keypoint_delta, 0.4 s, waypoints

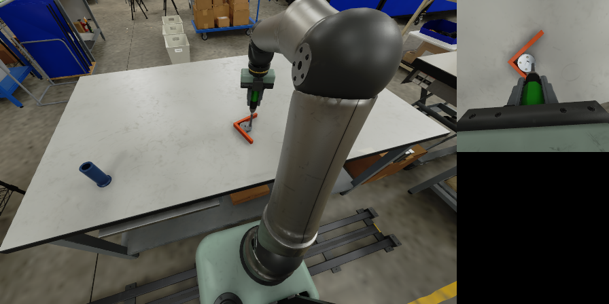R 98 404 548, 0 100 2, 100 0 -5, 27. Base. Camera 551, 0 80 60, 100 0 0

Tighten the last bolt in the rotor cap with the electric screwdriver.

R500501500527500500473500503
